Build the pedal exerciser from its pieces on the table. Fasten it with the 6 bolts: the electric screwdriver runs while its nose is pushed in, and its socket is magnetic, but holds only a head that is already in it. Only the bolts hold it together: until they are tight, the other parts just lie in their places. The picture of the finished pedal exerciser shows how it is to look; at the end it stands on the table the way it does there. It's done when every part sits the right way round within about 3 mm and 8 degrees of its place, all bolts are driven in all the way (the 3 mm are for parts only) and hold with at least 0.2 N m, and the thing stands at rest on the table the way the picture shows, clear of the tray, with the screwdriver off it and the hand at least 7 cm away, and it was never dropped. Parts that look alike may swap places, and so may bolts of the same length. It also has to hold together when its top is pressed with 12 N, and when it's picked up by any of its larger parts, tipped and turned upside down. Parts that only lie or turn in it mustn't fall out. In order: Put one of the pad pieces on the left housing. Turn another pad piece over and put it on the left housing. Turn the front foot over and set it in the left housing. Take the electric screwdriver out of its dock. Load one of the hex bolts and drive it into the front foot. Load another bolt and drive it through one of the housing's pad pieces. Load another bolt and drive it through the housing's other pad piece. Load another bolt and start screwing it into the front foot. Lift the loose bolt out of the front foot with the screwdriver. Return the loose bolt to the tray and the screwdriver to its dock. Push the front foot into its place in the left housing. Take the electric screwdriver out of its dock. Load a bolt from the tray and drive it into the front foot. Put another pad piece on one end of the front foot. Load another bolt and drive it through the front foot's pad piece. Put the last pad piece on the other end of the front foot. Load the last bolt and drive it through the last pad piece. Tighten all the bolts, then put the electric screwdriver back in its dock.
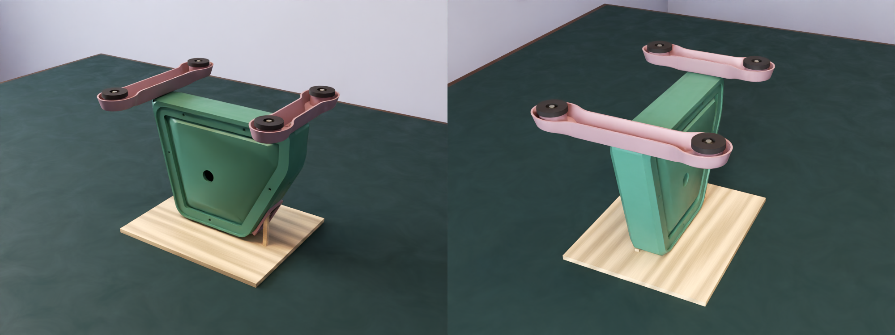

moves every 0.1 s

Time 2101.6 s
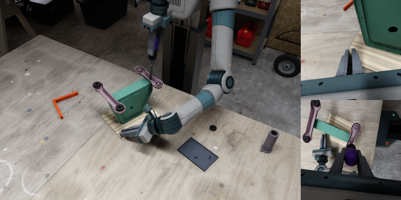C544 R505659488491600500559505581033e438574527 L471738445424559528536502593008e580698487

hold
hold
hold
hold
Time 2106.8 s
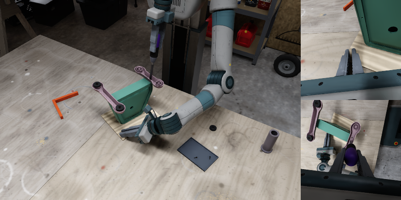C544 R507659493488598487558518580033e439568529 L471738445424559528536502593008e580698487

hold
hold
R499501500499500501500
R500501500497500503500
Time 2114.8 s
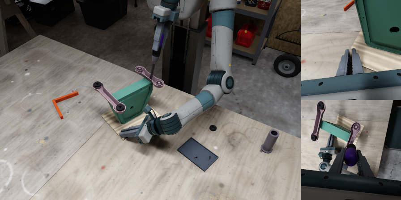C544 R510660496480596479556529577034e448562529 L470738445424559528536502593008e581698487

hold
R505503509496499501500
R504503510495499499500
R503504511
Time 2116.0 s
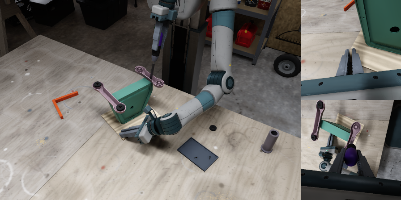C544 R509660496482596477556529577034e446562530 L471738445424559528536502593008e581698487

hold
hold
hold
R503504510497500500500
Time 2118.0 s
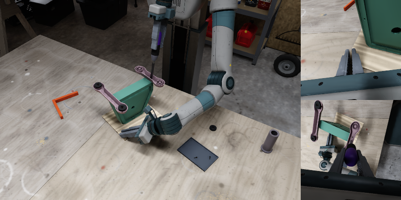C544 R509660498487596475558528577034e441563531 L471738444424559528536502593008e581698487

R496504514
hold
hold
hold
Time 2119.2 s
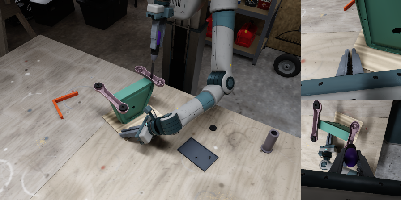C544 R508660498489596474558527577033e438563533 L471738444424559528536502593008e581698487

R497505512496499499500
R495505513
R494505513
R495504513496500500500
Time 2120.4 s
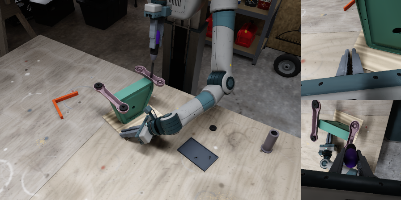C544 R507660499493596472558527577033e434564534 L471738444424559528536502593008e580698487

hold
R497505511
R497505512498500503500
hold
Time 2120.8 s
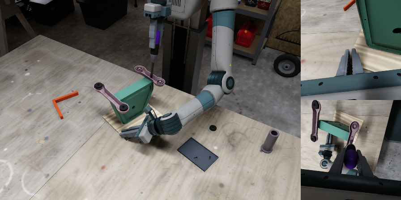C544 R507660500493596472558527577033e434564534 L471738445424559528536502593008e580698487

R499505513
hold
hold
hold
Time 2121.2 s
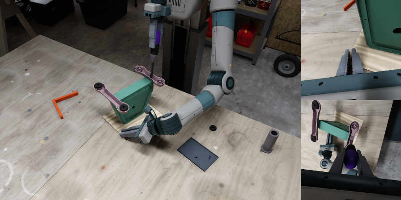C544 R507660500493596472559527576033e434563534 L471738444424559528536502593008e580698487

hold
hold
hold
R498505511498500502500
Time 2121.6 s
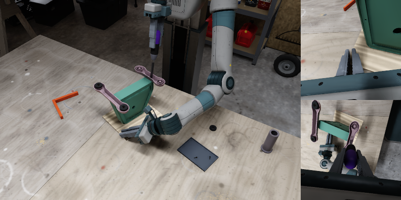C544 R507660500493596472558527576033e434563534 L471738444424559528536502593008e580698487

hold
hold
hold
hold
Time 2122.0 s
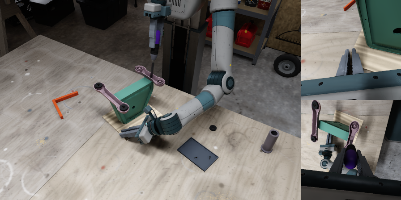C544 R507660500493596471559527576033e434563534 L471738445424559528536502593008e580698487

R498503508500499502500
R497502505502499501500e504498500
R496501502504499501500
R496500500505500501500
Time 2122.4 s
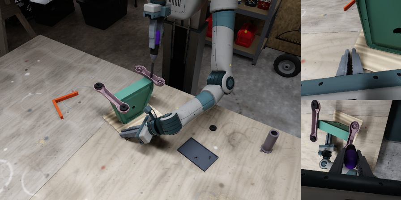C544 R507660499494596474558525577033e433563535 L471738445424559528536502593008e580698487

R496499498505500501500
R495499497506500501500
R495498495507500500500
R494498494507500500500
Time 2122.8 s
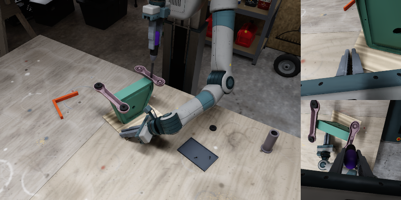C544 R506659497495598480558519579033e432565534 L471738445424559528536502593008e580698487

R494498493507501500500
R494498492507501501500
R494498490508501501500
R494498489509500501500
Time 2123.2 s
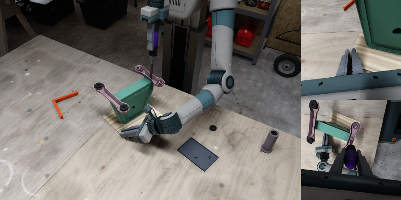C544 R505659495496599485559514580033e431568533 L471738445424559528536502593008e580698487

R494498487509500500500
R494499487508500500500
R494499487507500499500
R495499487507500499500
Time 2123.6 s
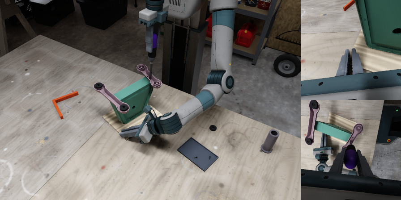C544 R504658491497600495559506581033e432571531 L471738445424559528536502593008e580698487

R495501486507500499500
R495501485507500499500
R496501488
hold
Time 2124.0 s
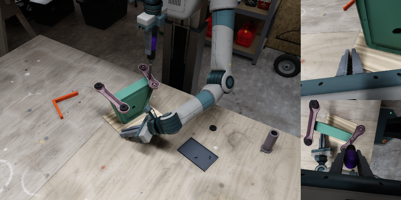C544 R503658487498600503559499581033e433575529 L471738445424559528536502593008e580698487

hold
hold
hold
hold
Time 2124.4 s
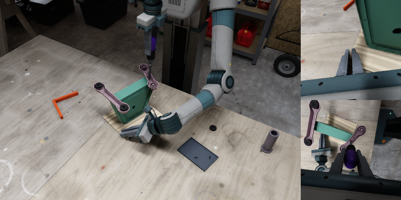C544 R503658487498600503559499581033e433575529 L471738445424559528536502593008e580698487

hold
hold
hold
hold
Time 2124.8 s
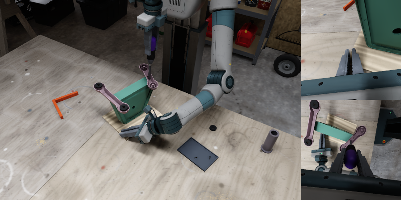C544 R503658487497600503559499581033e433575529 L471738445424559528536502593008e580698487

hold
hold
hold
hold
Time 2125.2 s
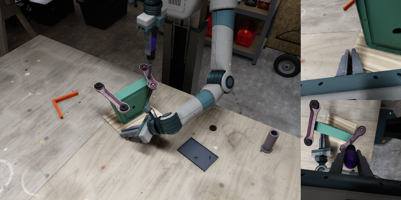C544 R503658487498600503559499581033e433575529 L471738445424559528536502593008e580698487

hold
hold
hold
hold
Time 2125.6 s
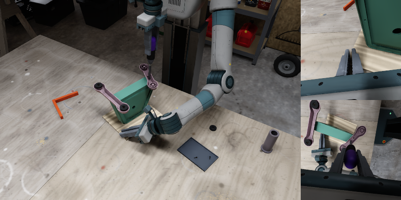C544 R503658487497600503559499581033e433575529 L471738445424559528536502593008e580698487

hold
hold
hold
hold
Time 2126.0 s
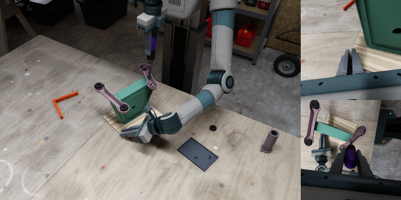C544 R503658487497600503559499581033e433575529 L471738445424559528536502593008e580698487

hold
hold
hold
hold
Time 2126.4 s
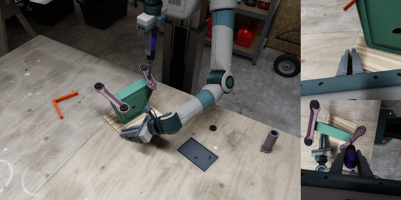C544 R503658487497600503559499581033e433575529 L471738445424559528536502593008e580698487

hold
hold
hold
hold
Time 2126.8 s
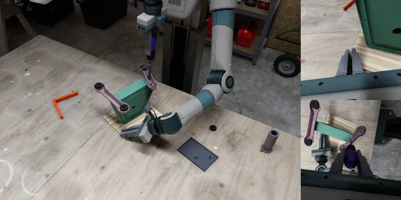C544 R503658487497600503559499581033e433575529 L471738445424559528536502593008e580698487

hold
hold
hold
hold
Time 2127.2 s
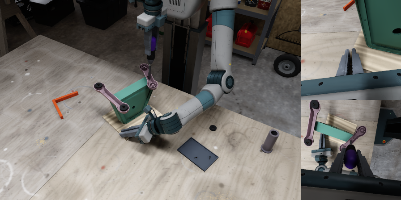C544 R503658487497600503559499581033e433575529 L471738445424559528536502593008e580698487

hold
hold
hold
R499501498
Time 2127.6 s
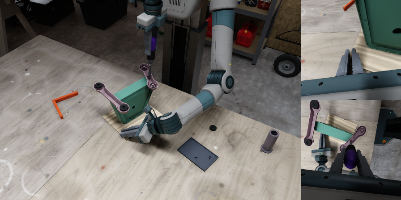C544 R503658487497600503559499581033e433575529 L471738445424559528536502593008e580698487

hold
hold
R499501497500500500500
hold
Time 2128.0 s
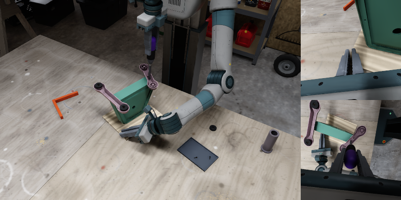C544 R503658487497600503559499581033e433575529 L471738445424559528536502593008e580698487

R499501498
hold
hold
hold
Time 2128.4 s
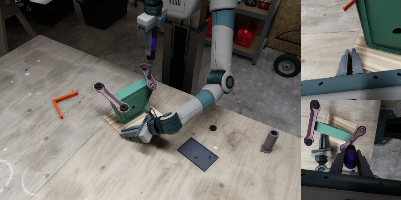C544 R503658487497600503559499581033e434575528 L471738445424559528536502593008e580698487

hold
hold
hold
hold
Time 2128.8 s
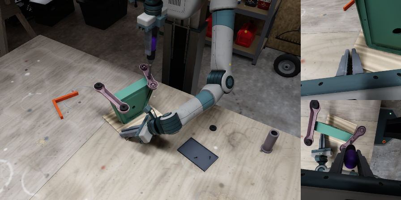C544 R503658487497600503559499581033e434575529 L471738445424559528536502593008e580698487

hold
hold
hold
hold
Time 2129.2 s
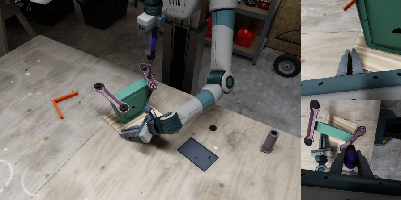C544 R503658487497600503559499581033e434575529 L471738445424559528536502593008e580698487

hold
hold
hold
hold
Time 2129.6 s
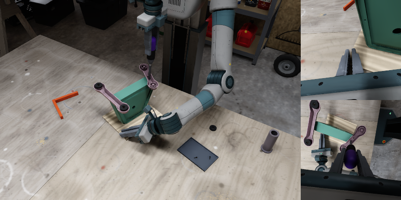C544 R503658487497600503559499581033e434575529 L471738445424559528536502593008e580698487

hold
hold
hold
hold
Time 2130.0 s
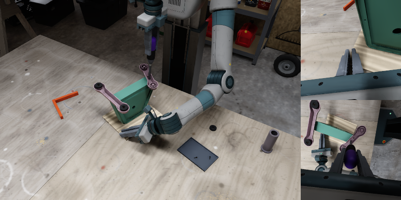C544 R503658487497600503559499581033e434575529 L471738445424559528536502593008e580698487

hold
hold
hold
hold
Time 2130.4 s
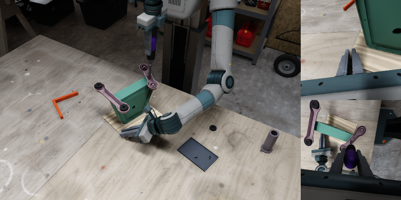C544 R503658487497600503559499581033e433575529 L471738445424559528536502593008e580698487

hold
hold
hold
hold
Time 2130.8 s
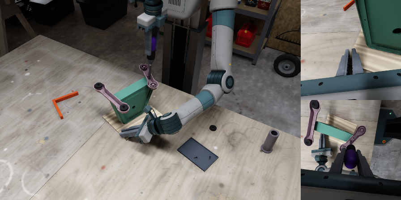C544 R503658487497600503559499581033e434575528 L471738445424559528536502593008e580698487

hold
hold
hold
hold
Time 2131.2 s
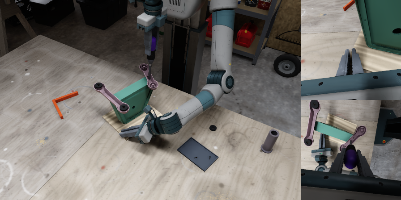C544 R503658487497600503559499581033e434575529 L471738445424559528536502593008e580698487

hold
hold
hold
hold
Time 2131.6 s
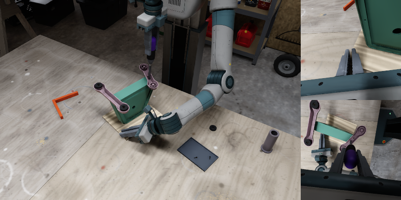C544 R503658487497600503559499581033e434575529 L471738445424559528536502593008e580698487

hold
hold
hold
hold
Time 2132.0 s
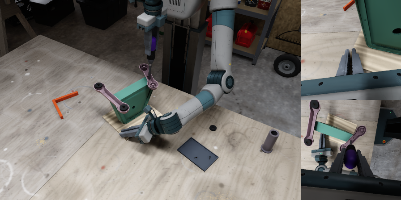C544 R503658487497600503559499581033e434575529 L471738445424559528536502593008e580698487

hold
hold
hold
hold
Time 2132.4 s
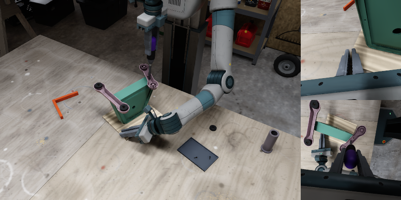C544 R503658487497600503559499581033e434575529 L471738445424559528536502593008e580698487

hold
hold
hold
hold
